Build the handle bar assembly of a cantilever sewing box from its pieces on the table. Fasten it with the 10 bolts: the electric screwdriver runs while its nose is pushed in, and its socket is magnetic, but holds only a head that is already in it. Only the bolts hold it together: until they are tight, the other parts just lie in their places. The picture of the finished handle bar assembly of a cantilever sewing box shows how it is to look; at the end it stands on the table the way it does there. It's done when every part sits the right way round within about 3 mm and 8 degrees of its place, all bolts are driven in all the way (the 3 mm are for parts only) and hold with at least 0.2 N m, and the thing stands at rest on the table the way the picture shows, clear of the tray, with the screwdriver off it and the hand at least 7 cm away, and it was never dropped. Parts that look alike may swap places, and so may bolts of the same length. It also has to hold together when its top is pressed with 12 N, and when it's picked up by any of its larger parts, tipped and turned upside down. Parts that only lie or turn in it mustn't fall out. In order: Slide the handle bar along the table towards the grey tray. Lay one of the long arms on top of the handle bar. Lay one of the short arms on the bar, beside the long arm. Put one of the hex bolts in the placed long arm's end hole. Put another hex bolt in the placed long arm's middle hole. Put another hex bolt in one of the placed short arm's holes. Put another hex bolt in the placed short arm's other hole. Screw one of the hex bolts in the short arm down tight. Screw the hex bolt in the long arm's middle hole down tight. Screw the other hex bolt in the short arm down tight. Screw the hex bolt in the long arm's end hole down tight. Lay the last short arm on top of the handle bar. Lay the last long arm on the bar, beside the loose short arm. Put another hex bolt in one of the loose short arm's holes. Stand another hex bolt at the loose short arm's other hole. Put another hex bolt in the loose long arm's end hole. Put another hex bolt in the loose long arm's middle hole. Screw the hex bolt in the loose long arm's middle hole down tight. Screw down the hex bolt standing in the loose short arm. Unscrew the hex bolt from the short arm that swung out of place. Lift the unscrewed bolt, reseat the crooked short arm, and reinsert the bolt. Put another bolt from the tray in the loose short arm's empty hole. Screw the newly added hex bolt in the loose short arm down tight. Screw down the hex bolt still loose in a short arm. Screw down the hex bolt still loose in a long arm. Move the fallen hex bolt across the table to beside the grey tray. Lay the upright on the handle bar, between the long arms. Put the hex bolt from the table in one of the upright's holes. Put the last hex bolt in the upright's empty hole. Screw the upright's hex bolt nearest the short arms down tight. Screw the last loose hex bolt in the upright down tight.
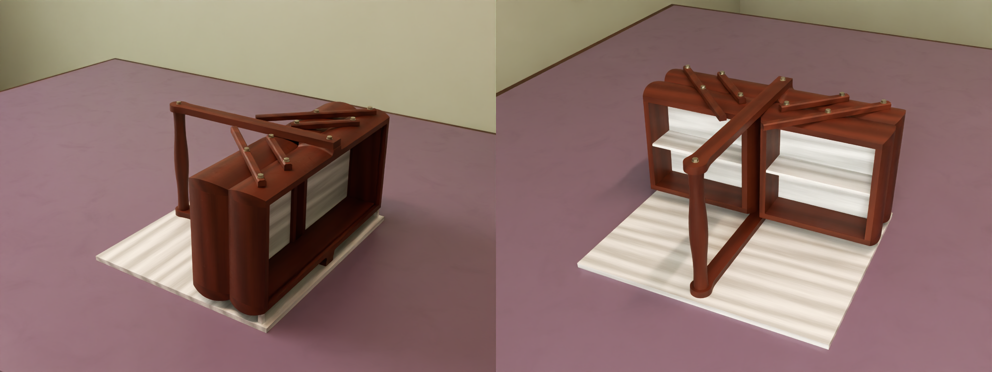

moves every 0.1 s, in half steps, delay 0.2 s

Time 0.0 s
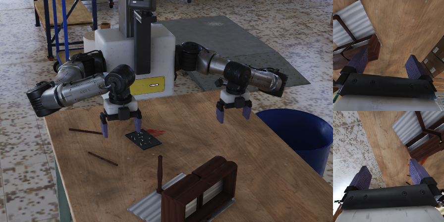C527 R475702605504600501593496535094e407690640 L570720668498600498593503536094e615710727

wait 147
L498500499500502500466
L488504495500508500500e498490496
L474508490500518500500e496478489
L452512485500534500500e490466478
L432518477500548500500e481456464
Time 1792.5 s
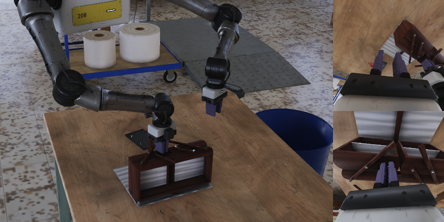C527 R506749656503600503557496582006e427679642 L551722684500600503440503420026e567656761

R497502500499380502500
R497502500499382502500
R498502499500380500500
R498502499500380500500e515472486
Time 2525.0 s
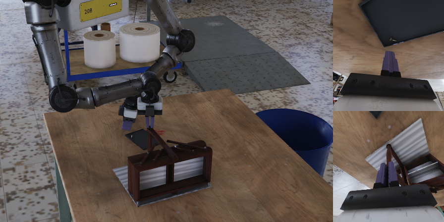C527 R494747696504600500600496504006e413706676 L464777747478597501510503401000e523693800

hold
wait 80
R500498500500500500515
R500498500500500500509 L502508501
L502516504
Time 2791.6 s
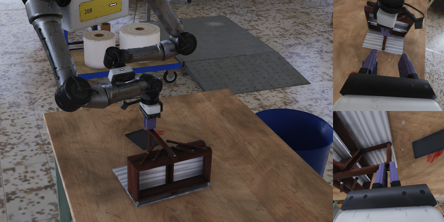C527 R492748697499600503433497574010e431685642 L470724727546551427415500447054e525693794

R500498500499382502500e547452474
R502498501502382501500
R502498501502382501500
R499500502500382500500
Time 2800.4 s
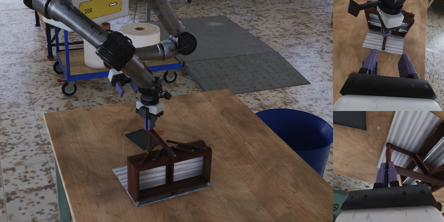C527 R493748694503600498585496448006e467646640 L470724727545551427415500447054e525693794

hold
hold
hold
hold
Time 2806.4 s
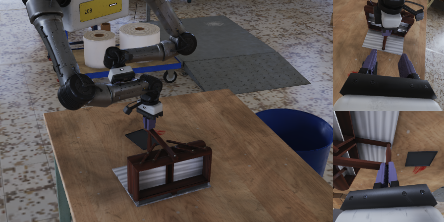C527 R492748697499600504454496589006e431686643 L470724727545552427415500447054e525693794

R501500498500620500500
R501500498500618500500
R501500498498618499500e467536546
R501500498498620499500
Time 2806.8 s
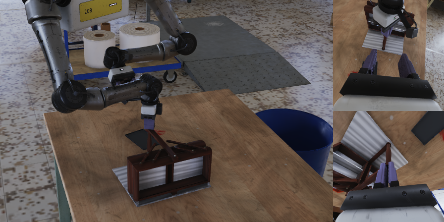C527 R494748697502600504530496595006e423695652 L470724727545552427415500447054e525693794

R501500498500620500500
R500500497500618500500
R500500497498618499500e473526564
R500502497498582499514
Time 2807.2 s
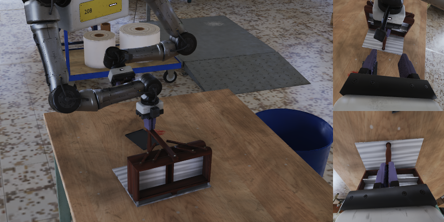C527 R494748695504600501593496536006e416702665 L470724727546552427415500447054e525693794

R500500497500490500504
R500498497500412500500
R500498497500382500500e529470427
R500498503500378500500
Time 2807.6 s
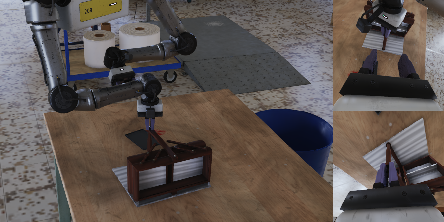C527 R494748694504600501595496531017e416702665 L470724726545551427415500447054e525693794

R502498501500378500500
R500498500502380501500
R500500500502382501500e538458448
R499500502500382500500
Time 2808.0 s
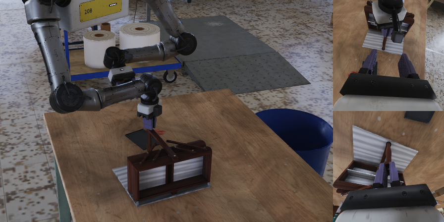C527 R494748696502600503534496594010e423695652 L470724727545551427415500447054e525694794

R500500500500380500500
R499500502502380501500
R500500500500382500500
R500498500500382500500e543452469
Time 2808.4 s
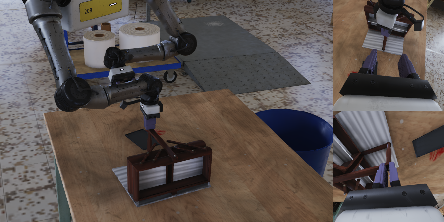C527 R492748697498600504438496579010e431686643 L470724727546551427415500447054e525693794

R500498500500380500500
R501498498500380500500
R500500500500382503500
R500498500499382502500
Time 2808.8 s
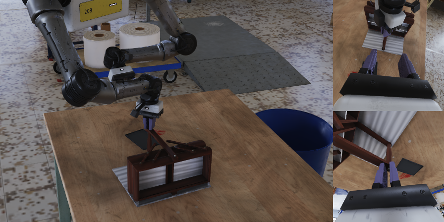C527 R490748696497600501400497501010e440676637 L470724727546551427415500447054e525693794

R502498501500382500500
R500500500502380501500
R501500498502380501500
R501500498500380500500e545450500
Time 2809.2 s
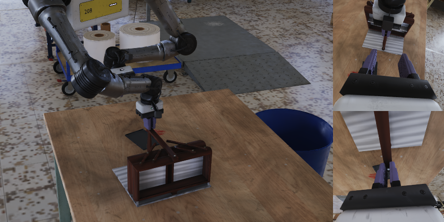C527 R490748694497600498437496422010e449666635 L470724727546551427415500447054e525693794

R500500500500382500500
R500498500500382500500
R500500500500382500500
R500502500500380500490
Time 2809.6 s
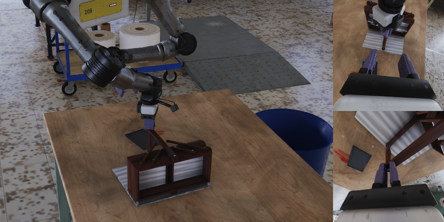C527 R492748693501600496521496402010e458656636 L470724727545551427415500447054e525694794

R500502500502380501500
R500500500502400501500
R500500500500446500500
hold
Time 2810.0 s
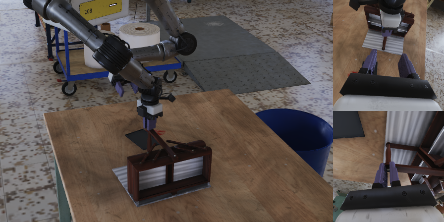C527 R493748693503600498584496446006e466647639 L470724727546551427415500447054e525694794

hold
hold
hold
hold
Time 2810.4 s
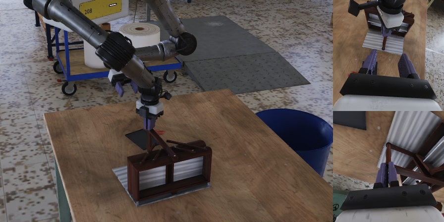C527 R493748693503600498585496447006e466646640 L470724727545551427415500447054e525694794

hold
hold
hold
hold
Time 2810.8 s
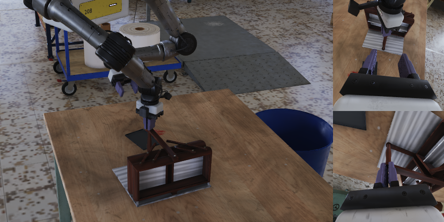C527 R493748693503600498585496447006e466646640 L470724727545551427415500447054e525694794

hold
R501500498500530500500
R501500498500578500500
R501502498500610500500
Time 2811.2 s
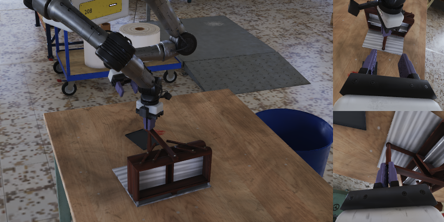C527 R493748693502600498575497434006e465647639 L470724727545551427415500447054e525694794

R501500498500618500500
R501500498498620499500
R501500498498618499500
R501502498500618500500e463542497
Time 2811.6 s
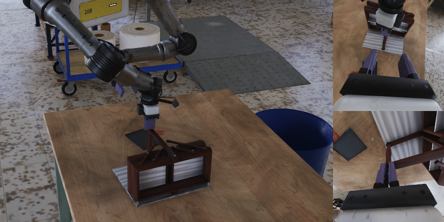C527 R491748694500600497507497400006e457657636 L470724727545552427415500447054e525694794

R501502498500620500500
R501502498500620500500
R501500498498618499500
R501500498500618500500
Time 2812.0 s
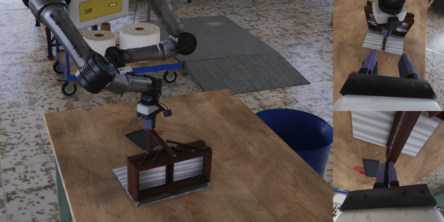C527 R490748695497600499419497441006e448666635 L470724727545552427415500447054e525693794

R501500498500620500500
R500502497500620500500
R500502497499618502500e463542518
R500502497499618502500
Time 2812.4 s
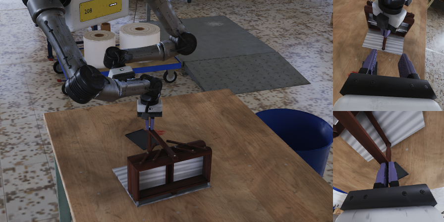C527 R491748697497600503404496526006e439677638 L470724727545552427415500447054e525693794

R500502497498620499500
R500502497498620499500
R500500497500618500500e465540533
R501502498500618500500
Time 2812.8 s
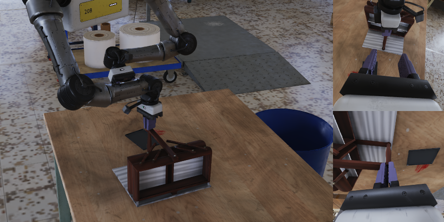C527 R492748697499600504450496587006e430686643 L470724727545552427415500447054e525693794

R501502498500618500500
R501502498500620500500
R501502498500620500500e468536549
R501502498500620500500
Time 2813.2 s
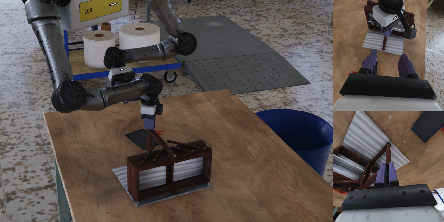C527 R494748696503600504547495588006e422695653 L470724727545552427415500447054e525693794

R501502498498618499500
R501502498498620499500
R501502498500618500514e476528567
R501502498500556500504
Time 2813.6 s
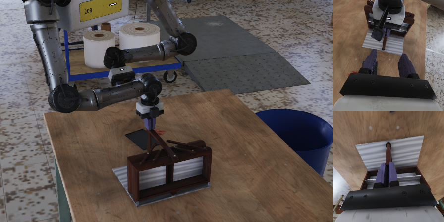C527 R494748695504600501596496529006e416702666 L470724727545552427415500447054e525693794

R501500498498460499500
R503500497498398499500
R501498498500380500500e531466429
R502498501500378500500
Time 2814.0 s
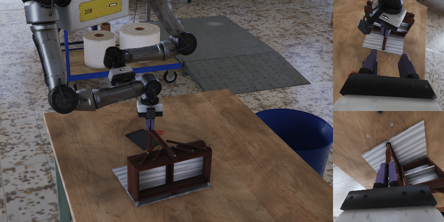C527 R494748694504600501593496537016e416702664 L470724727545551427415500447054e525694794

R502496501500378500500
R500498503502378501500
R499500502502380501500e537458450
R500500500502382501500
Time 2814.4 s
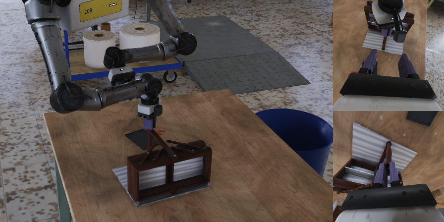C527 R494748697502600504516496599010e424694651 L470724727545551427415500447054e525693794

R501498498500382500500
R500498500500380500500
R500500500500380500500
R500500500502382501500e542452470
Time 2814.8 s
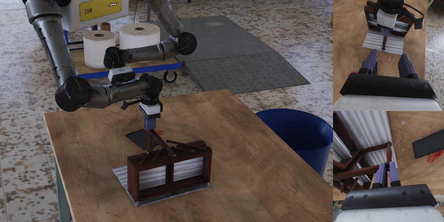C527 R492748697499600503442497581010e432685642 L470724727546551427415500447054e525693794

R500500500502382501500
R500498500500380500500
R500500500500380500500
R502500501500382500500
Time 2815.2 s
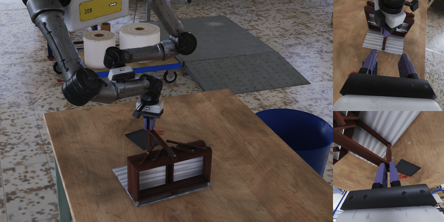C527 R490748696496600500400496494010e440675637 L470724726546551427415500447054e525693794

R502498501500382500500
R500498500500380500500
R498500499500382500500e545450497
R498500499500382500500
